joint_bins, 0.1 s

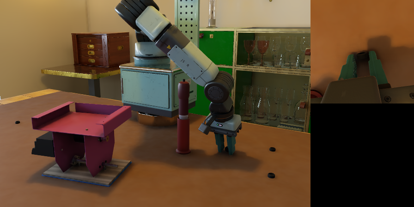R joints -25 76 48 101 -55 41 -81, 175 380 16, -31 1 -95, 3 100 0, 26. Camera 1062 734 417, -79 -56 -26, -57 82 -2

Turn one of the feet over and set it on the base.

122 122 122 132 122 122 139 71
